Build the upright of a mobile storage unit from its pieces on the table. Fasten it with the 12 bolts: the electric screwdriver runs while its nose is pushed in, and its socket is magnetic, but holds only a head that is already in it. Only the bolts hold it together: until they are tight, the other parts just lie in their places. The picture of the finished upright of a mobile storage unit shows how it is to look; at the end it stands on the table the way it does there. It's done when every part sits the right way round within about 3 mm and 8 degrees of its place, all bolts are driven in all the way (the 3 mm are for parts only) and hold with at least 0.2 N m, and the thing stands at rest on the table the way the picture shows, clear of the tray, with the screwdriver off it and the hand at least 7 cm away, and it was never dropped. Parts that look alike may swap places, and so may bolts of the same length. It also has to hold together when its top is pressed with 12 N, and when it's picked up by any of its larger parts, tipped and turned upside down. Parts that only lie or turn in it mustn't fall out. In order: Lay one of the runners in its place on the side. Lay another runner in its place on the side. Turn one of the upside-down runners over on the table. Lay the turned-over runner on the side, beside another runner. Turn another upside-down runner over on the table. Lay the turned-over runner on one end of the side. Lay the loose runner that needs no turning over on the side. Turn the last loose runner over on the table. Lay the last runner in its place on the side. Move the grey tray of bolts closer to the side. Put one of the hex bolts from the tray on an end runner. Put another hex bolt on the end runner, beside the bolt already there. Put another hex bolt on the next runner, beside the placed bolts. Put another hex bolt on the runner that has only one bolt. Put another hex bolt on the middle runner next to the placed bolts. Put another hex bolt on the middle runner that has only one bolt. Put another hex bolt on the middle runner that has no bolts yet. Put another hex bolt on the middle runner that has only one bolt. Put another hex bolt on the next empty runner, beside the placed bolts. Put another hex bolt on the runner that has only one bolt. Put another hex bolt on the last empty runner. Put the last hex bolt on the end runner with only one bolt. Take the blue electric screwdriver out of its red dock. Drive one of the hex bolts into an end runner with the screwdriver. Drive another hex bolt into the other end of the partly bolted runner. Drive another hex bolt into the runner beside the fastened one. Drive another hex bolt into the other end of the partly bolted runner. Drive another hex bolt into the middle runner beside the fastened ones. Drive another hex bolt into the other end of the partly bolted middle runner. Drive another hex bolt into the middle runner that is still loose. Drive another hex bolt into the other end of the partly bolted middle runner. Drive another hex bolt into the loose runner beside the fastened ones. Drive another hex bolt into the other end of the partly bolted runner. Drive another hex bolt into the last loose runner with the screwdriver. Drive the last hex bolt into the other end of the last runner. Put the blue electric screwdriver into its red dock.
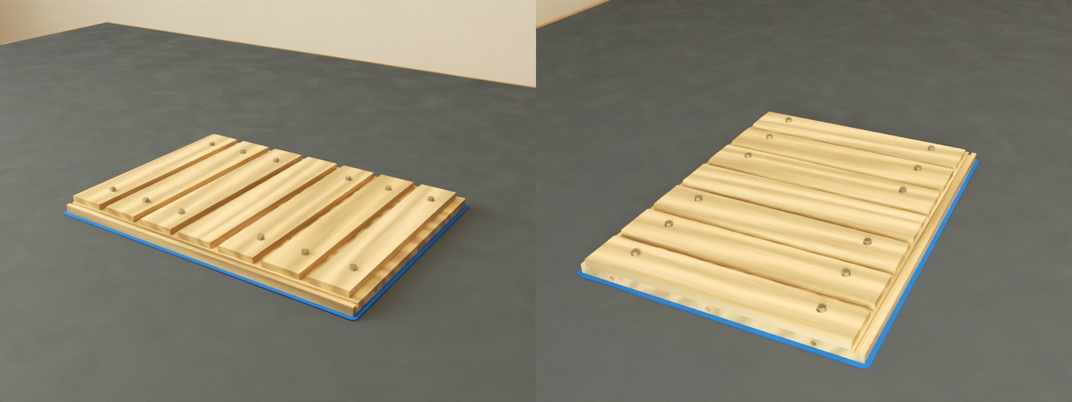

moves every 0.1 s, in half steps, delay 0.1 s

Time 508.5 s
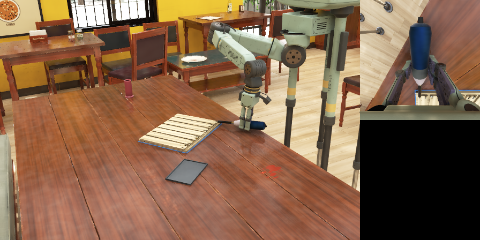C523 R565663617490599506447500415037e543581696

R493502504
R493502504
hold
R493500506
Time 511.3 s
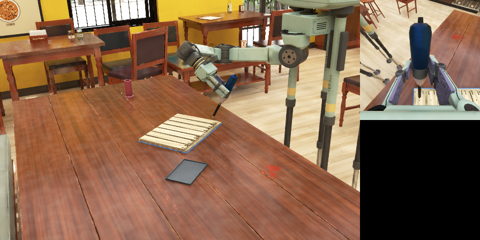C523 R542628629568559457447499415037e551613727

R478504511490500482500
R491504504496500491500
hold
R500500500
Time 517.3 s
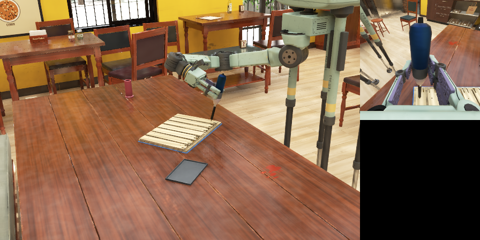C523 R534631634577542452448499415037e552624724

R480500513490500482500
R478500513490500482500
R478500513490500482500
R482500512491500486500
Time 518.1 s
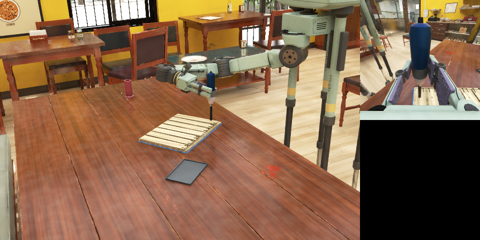C523 R527631638583521449447499415037e551630720

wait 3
R500500500
hold
R500502500
R500504500
R500506500
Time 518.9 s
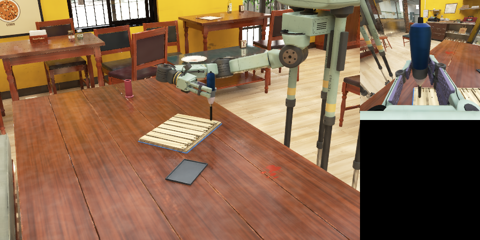C523 R527631638583521448447499415037e551630720

R500508500
R500508500
R500510500
hold
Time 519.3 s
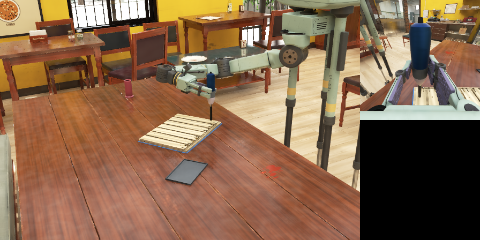C523 R527632638583521448447499415037e551631719

R500508500
hold
R500508498
hold
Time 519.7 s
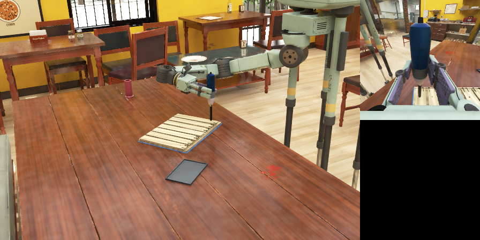C523 R527632638583521448447499415037e551631719

hold
hold
hold
R500508498
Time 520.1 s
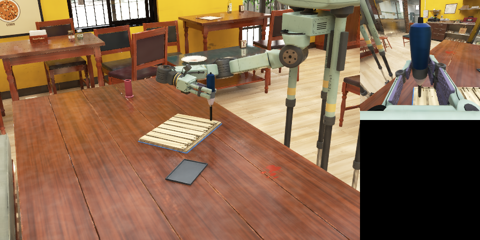C523 R527633638583521448447499415037e551631719

hold
R500508500
hold
hold
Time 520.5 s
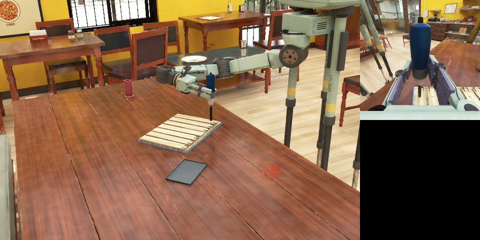C523 R527633638583521448447499415037e551631719

R500508498
hold
hold
R502510500
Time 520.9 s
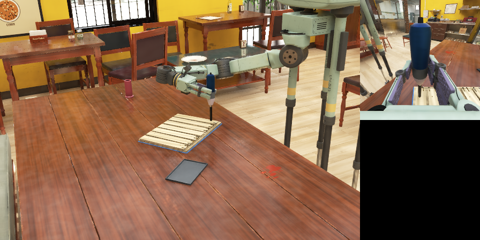C523 R527633638583521448448499415037e551631719

hold
R500500498
hold
hold
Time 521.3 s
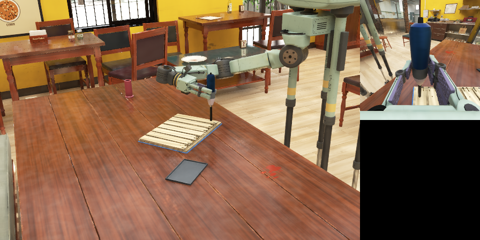C523 R527632638583521449448499415037e551631719

hold
hold
hold
hold
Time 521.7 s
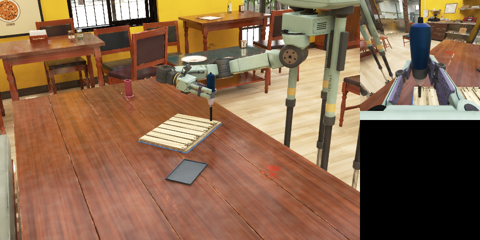C523 R527632638583521449447499415037e551631719

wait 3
R500504500
R500506500
hold
hold
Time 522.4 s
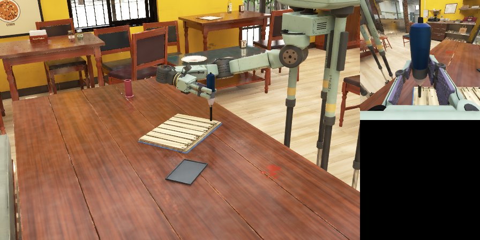C523 R527633638583521448447499415037e551631719

hold
hold
hold
hold
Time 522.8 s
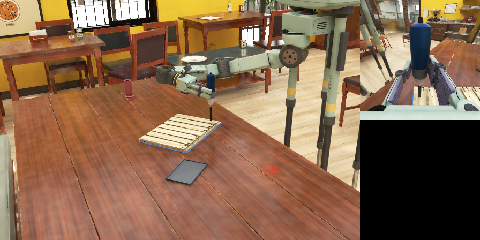C523 R527633638583521448447499415037e551631719

hold
hold
hold
hold
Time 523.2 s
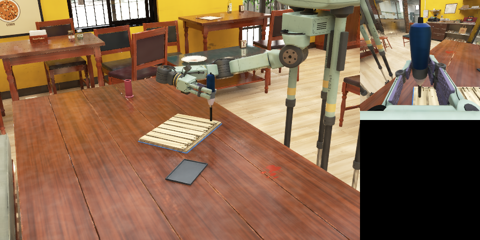C523 R527633638583521448447499415037e551631719

R502506500
hold
hold
R500506498
